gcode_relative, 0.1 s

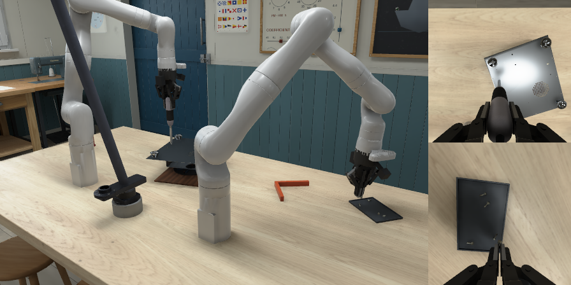R 471 -624 64, 1 8 -100, -84 53 3, 2. L 381 151 291, 0 1 -100, 0 -100 -1, 31. Camera -679 -907 599, 75 58 -31, 61 -79 -2

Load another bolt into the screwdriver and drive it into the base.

T1 G91 G1 X-1.2 Y16.6 Z4.5 A2.2 B-1.2 C5.8 S1.2
T2 G91 G1 X0.5 Y0.7 Z0.0 A0.0 B0.0 C0.0 S21.3
